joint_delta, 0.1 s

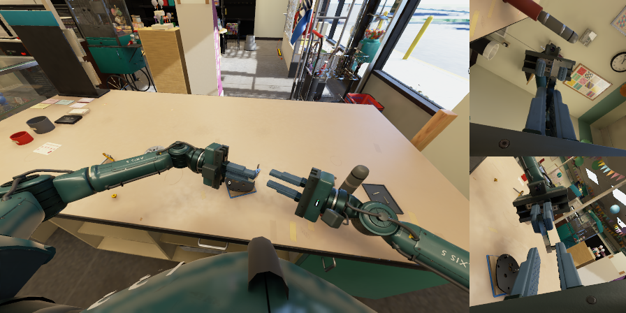R joints 23 59 -51 129 -62 9 -136, 385 -50 174, 40 91 -5, 31 -9 95, 22. L joints 52 46 -71 101 -24 52 14, 381 9 179, -25 -97 0, 31 -8 95, 7. Torso joints 331. Base. Camera 111 11 503, 72 10 -69, 14 -99 0

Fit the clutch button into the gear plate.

R561503434498472471540500 L500500500500500500500493 B500500500
